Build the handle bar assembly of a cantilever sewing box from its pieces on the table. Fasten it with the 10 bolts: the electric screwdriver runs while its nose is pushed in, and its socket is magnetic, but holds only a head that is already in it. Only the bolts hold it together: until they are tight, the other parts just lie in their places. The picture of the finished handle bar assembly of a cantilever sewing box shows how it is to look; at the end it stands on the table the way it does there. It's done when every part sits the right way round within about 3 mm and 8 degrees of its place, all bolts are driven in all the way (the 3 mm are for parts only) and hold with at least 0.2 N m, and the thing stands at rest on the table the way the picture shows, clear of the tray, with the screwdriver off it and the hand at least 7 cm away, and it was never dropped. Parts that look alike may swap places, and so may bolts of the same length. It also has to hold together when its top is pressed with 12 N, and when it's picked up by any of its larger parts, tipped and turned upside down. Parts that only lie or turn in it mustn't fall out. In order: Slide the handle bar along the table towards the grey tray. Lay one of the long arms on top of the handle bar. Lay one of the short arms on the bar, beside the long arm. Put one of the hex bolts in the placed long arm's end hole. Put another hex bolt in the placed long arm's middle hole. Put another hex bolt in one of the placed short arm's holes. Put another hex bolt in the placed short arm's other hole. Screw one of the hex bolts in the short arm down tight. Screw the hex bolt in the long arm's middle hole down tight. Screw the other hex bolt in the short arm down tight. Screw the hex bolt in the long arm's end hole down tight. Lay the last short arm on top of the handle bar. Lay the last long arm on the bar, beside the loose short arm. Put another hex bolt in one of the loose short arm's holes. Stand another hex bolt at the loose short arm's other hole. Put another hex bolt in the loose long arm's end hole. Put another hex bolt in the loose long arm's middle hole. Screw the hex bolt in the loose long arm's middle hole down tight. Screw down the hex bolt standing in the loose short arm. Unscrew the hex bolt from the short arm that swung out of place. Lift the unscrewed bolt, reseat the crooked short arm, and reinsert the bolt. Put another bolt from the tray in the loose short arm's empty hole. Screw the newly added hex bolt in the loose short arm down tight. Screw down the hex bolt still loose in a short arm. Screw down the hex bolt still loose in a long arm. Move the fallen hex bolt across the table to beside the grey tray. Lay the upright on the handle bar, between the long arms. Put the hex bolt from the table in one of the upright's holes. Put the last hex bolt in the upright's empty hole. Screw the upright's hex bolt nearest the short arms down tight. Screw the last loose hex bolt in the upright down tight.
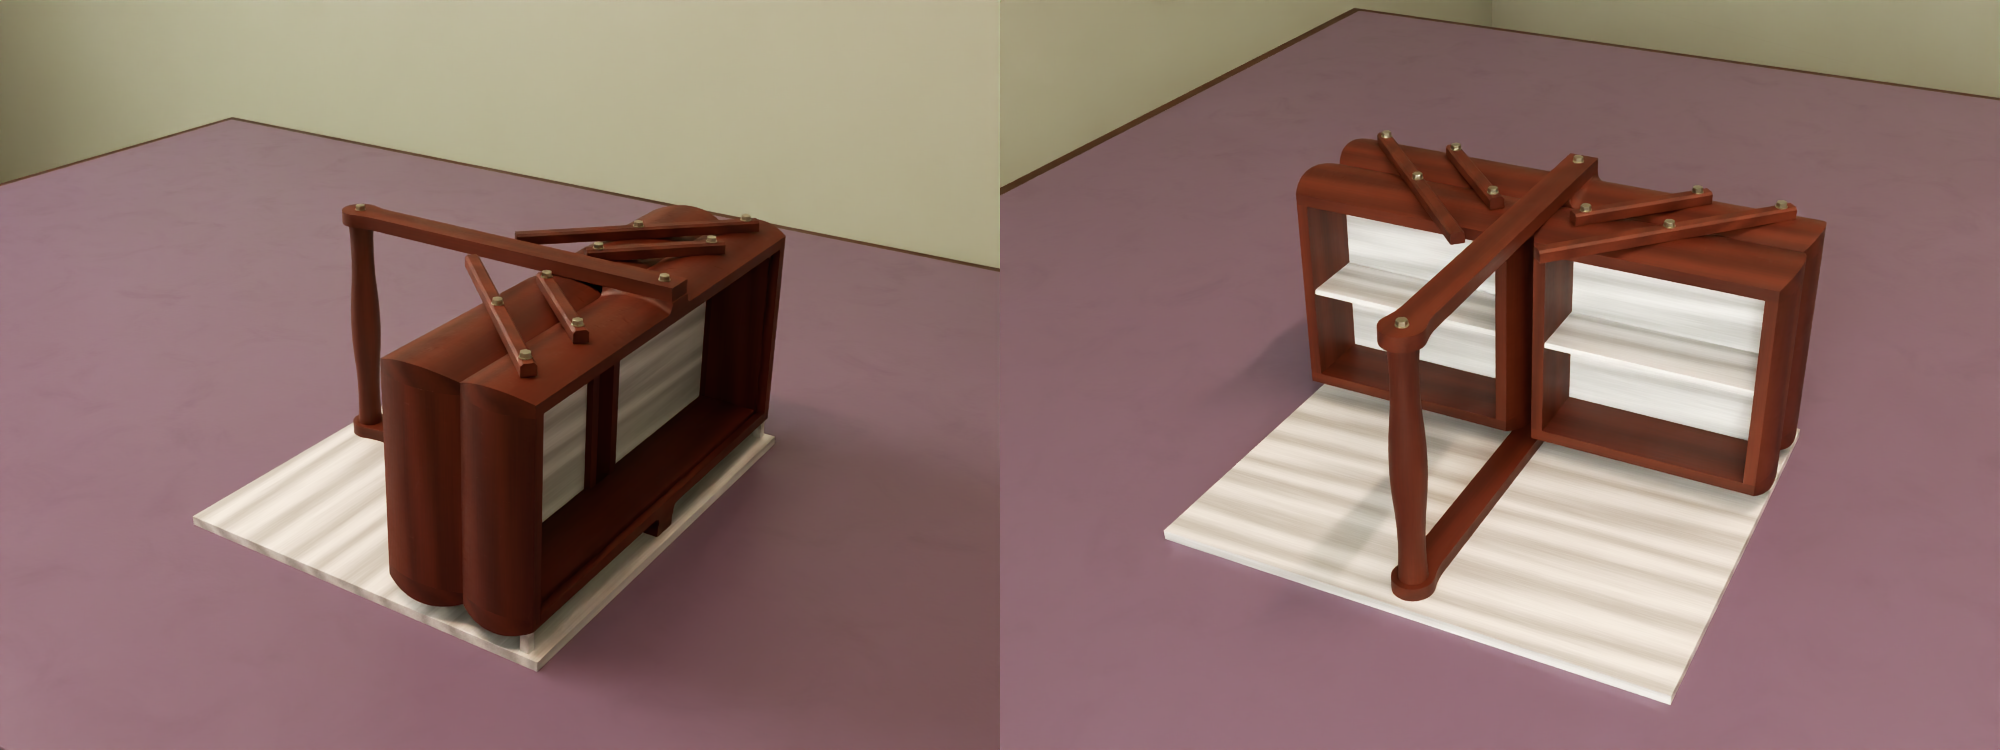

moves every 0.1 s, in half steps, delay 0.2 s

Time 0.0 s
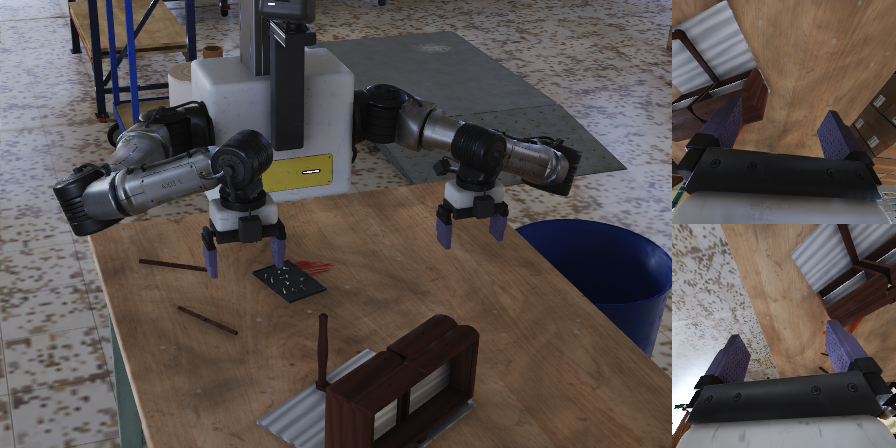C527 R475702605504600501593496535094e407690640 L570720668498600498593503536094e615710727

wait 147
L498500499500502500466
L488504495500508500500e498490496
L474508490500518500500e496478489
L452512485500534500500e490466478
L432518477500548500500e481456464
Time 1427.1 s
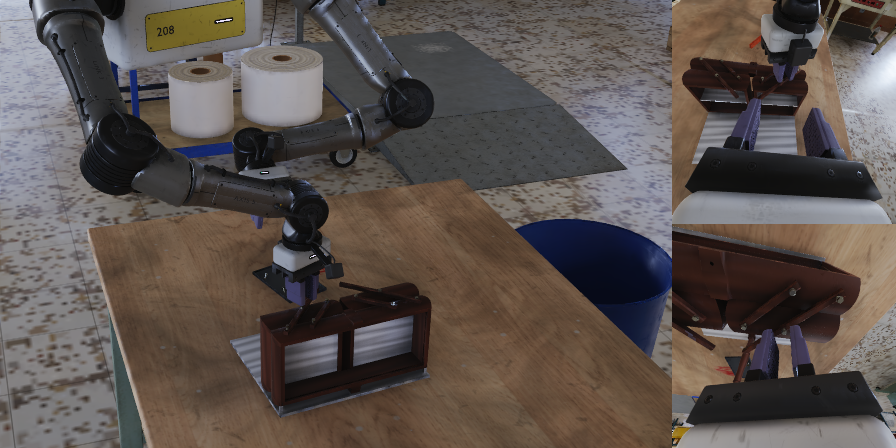C527 R492744650497600497431496428018e422663627 L480723687535537414407500463054e542687750

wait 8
R500500500500496500503
R500502500500466500500
R500506500500432500500
R500506500500414500500e515480495
R497506500502412501496
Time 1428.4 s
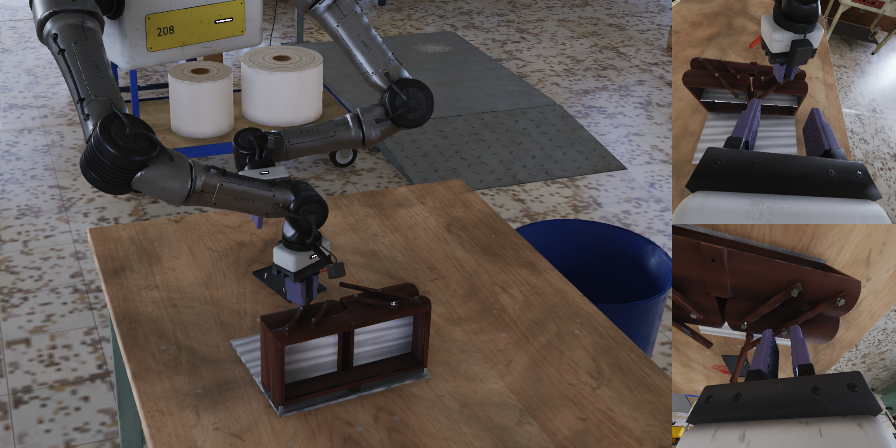C527 R492744649498600496451496413019e423662627 L480723687535537414407500463054e542687750

R498506499500412500500
R500508500500416500491
R500510500500444500500
R502512501
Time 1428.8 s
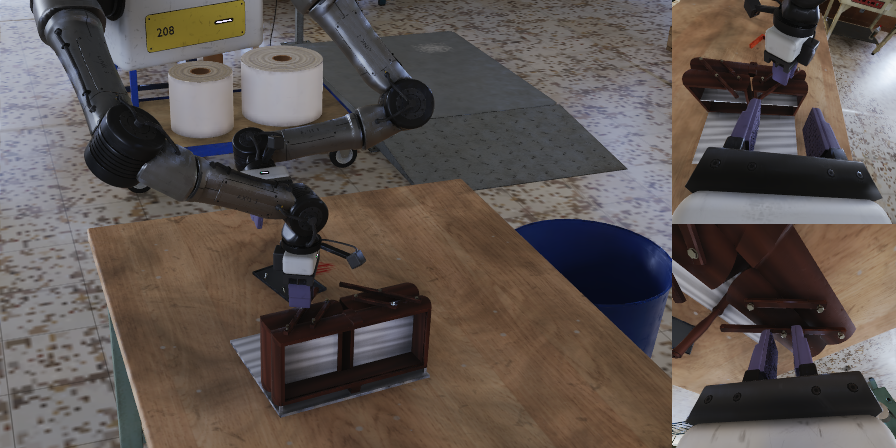C527 R493746648500600496507496400021e426659626 L480722687535537414407500463054e542687750

R500510500
R500506500500500500500
hold
hold
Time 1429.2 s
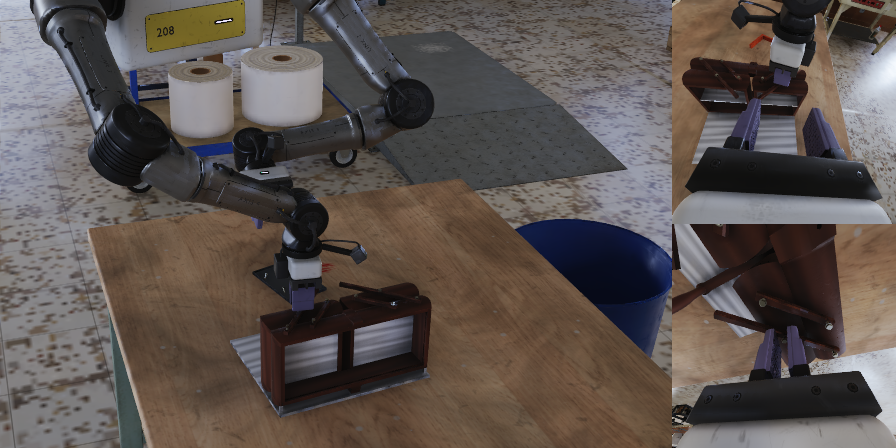C527 R493748648501600496524496403012e427659627 L480723687535537414407500463054e542687750

hold
R500500500500500500488
hold
hold
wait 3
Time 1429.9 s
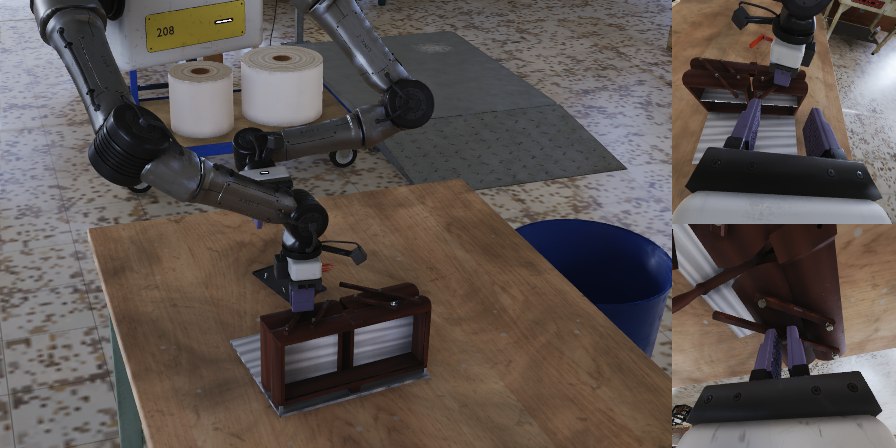C527 R493748648501600496524496403007e427659627 L480723687535537414407500463054e542687750

hold
hold
hold
hold
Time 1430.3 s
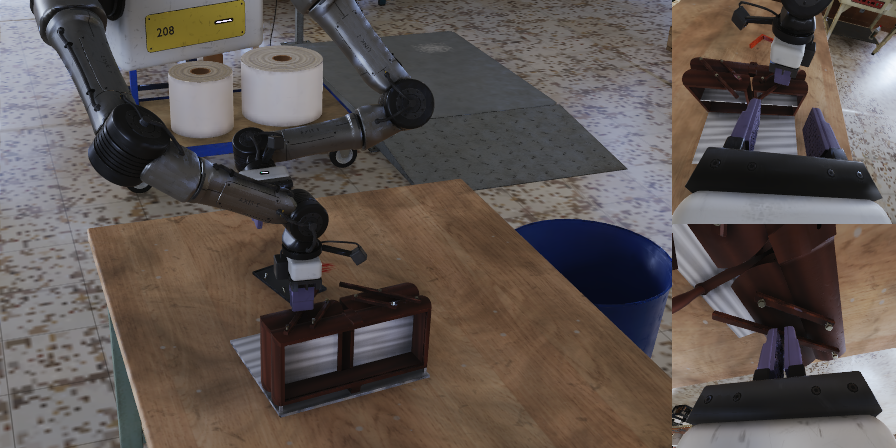C527 R493748648501600496524496403006e427659627 L480722687535537414407500463054e542687750

hold
hold
hold
R500500500500514500500
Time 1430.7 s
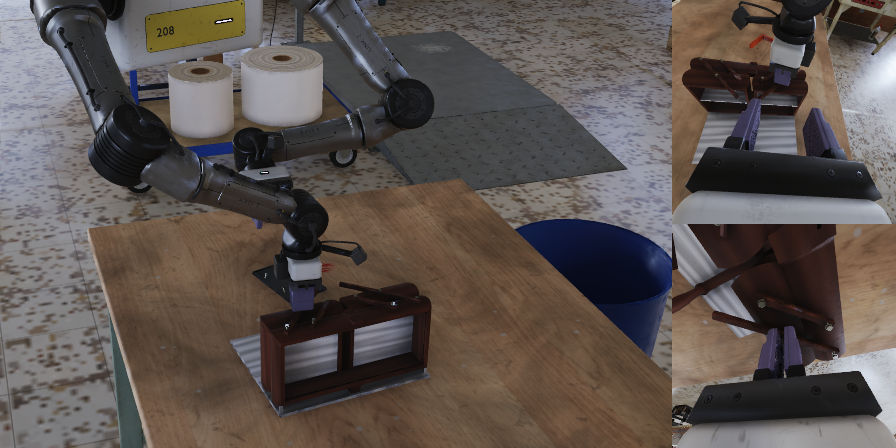C527 R493748648501600496524496403006e427659627 L480722687535537414407500463054e542687750

R500500500500560500500
R499500502500600500500e489518504
R499500502500616500500
R500500500501620498500
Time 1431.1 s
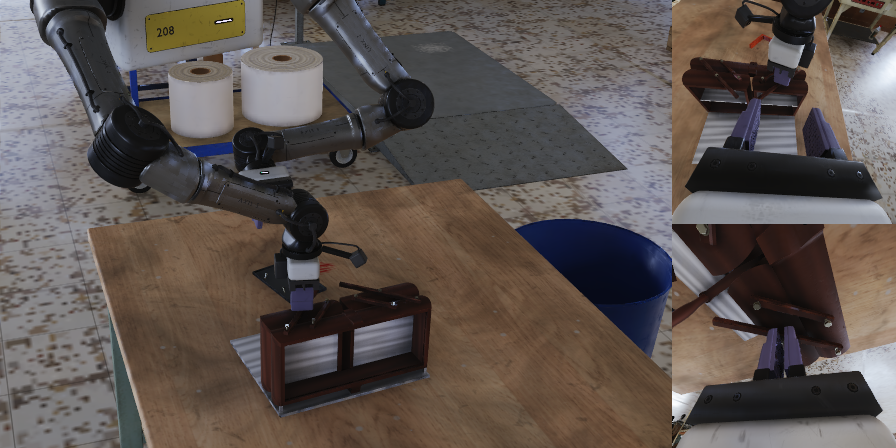C527 R492748649499600496483496401006e425662628 L480723687535537414407500463054e542688750

R500500500501620498500
R500500500500618500500
R500500500502618501500e488522511
R500500500500620500500
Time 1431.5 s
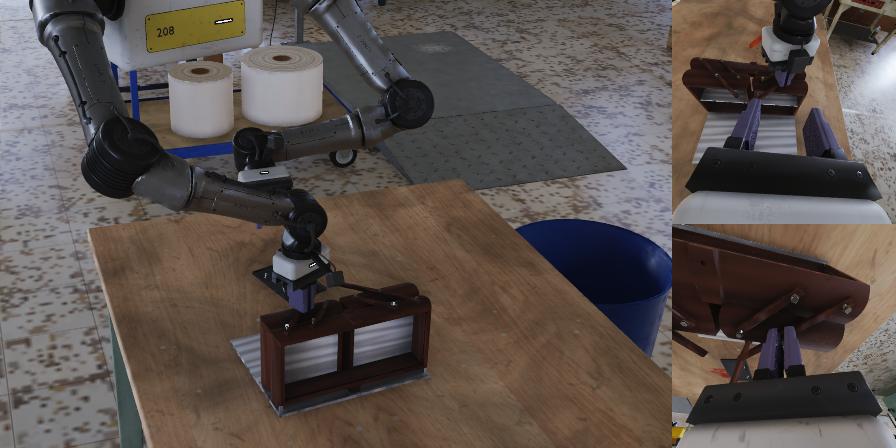C527 R492748650497600498418496442006e421668629 L480722687535537414407500463054e542688750

R501500498500620500500
R501500498500620500500
R501500498500620500500
R500500500500620500500
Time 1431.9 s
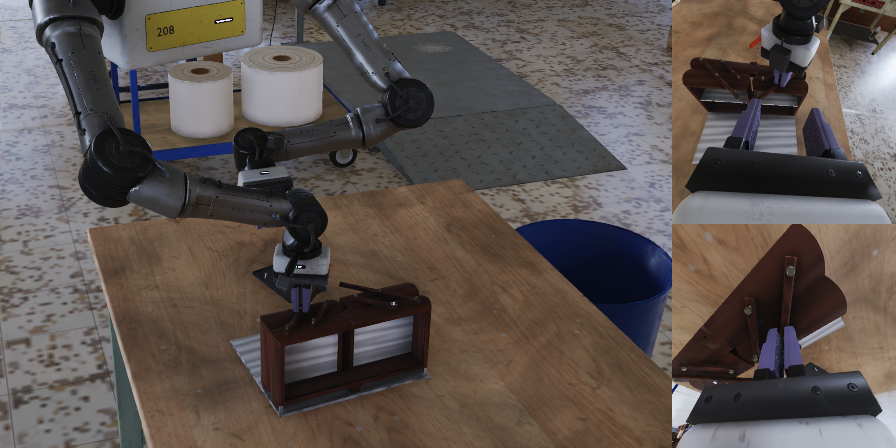C527 R492748652496600502408496538006e418674633 L480723688535537414407500463054e542687750

R498500499500618500500e485528517
R498500499500618500500
R498500499500620500500
R498500499500620500500
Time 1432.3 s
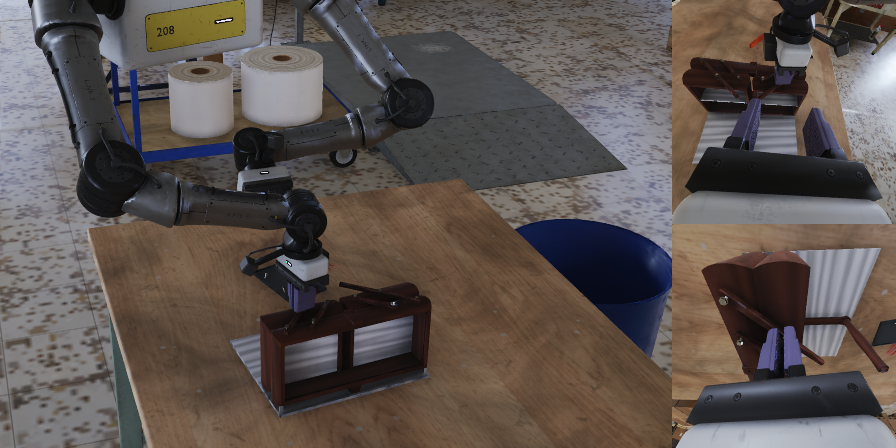C527 R494748652500600504472496596006e415680637 L480723688535537414407500463054e542688750

R500500500500618500500
R500500500500618500500e493528529
R500500500500618500500
R499500502500620500500
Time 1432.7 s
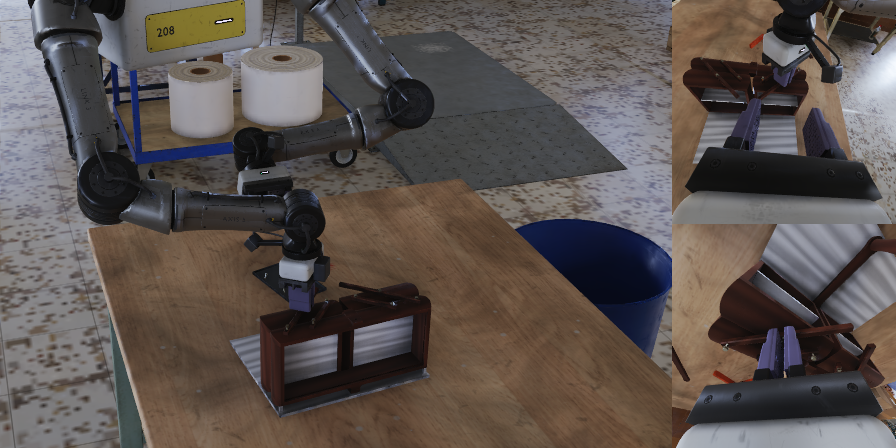C527 R495748651503600503548496588006e413687643 L480722687535537414407500463054e542687750

R499500502500620500500
R499500502500618500500e497528540
R499500502500618500500
R500500503500618500500
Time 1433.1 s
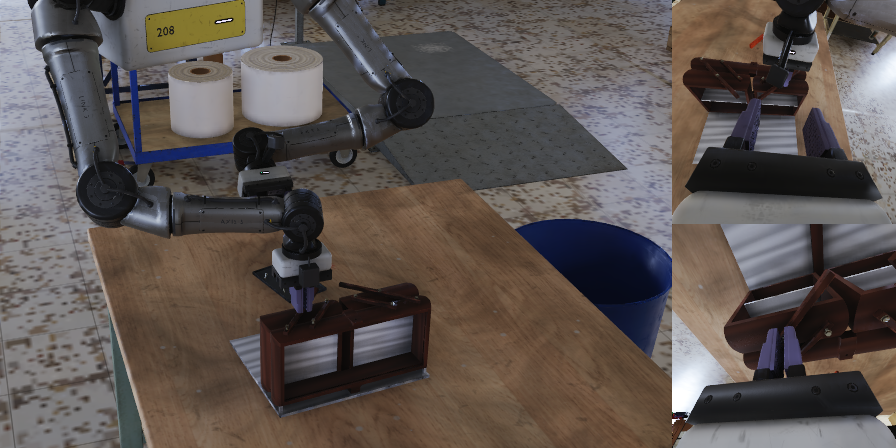C527 R495748649504600499600496506006e412694652 L480722687535537414407500463054e542687750

R500498503500620500500
R500498503500590500514e504518535
R502498501500500500504
R502498501500418500500
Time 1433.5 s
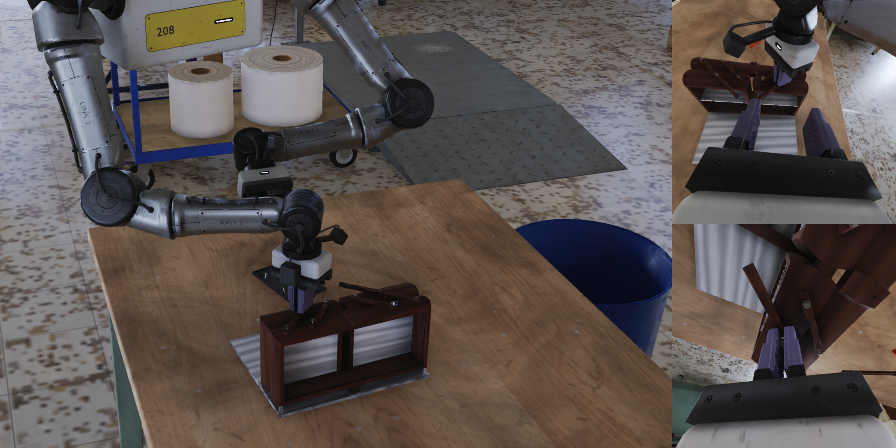C527 R494748648503600497572496431006e412700662 L480723688535537414407500463054e542687750

R502498501501384498500
R502498501501380498500
R500500500500382500500e502466449
R498500499502382501500
